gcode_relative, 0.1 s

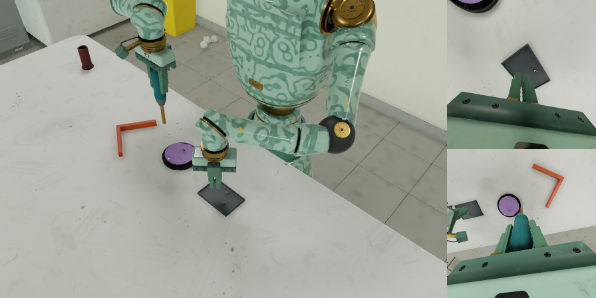R 479 -83 1001, 0 0 -100, 0 -100 0, 33. L 511 163 817, -1 -1 -100, -66 76 0, 6. Camera 989 649 1630, -51 -49 -71, -69 72 0

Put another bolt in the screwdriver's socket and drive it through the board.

T1 G91 G1 X0.0 Y0.0 Z0.0 A0.0 B0.0 C0.0 S22.9
T2 G91 G1 X0.3 Y5.1 Z0.2 A-0.3 B0.1 C-10.5 S8.0
